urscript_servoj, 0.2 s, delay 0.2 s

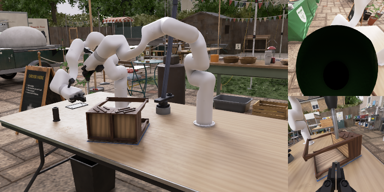R joints -75 33 54 128 47 76 -130, 465 -275 166, -1 98 -19, 99 -3 -17, 2. L joints 23 17 22 96 49 45 98, 480 -186 334, -7 -77 -63, -100 8 0, 29. Camera 1466 958 544, -77 -59 -23, -60 80 -3
servoj([-1.3067, 0.5695, 0.9348, 2.2297, 0.8193, 1.3219, -2.2604]) # right
rq_move(250) # right
servoj([0.3954, 0.2955, 0.3788, 1.6707, 0.8556, 0.7887, 1.7186]) # left
rq_move(171) # left

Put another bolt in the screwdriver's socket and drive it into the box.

servoj([-1.2601, 0.6246, 1.0157, 2.2514, 0.9152, 1.2402, -2.4263]) # right
rq_move(255) # right
servoj([0.3945, 0.2954, 0.3789, 1.6690, 0.8564, 0.7910, 1.7184]) # left
rq_move(255) # left
